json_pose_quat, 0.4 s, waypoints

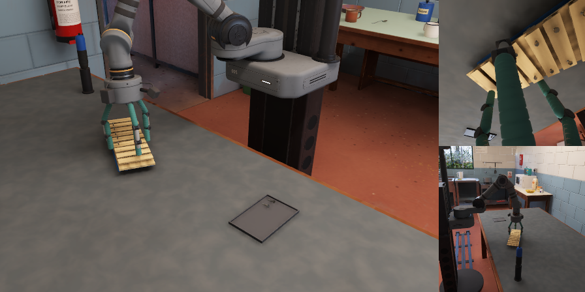R 536 -65 38, 5 15 -99, -30 -94 -16, 110. Base. Camera 1083 824 612, -62 -61 -49, -71 71 1
{"arm": {"position": [0.536, -0.065, 0.038], "rotation": [0.079, -0.985, 0.156, -0.013], "gripper": 0.110}, "base": [0.000, 0.000, 0.000]}

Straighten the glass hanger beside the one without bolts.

{"arm": {"position": [0.536, -0.065, 0.037], "gripper": 0.107}}
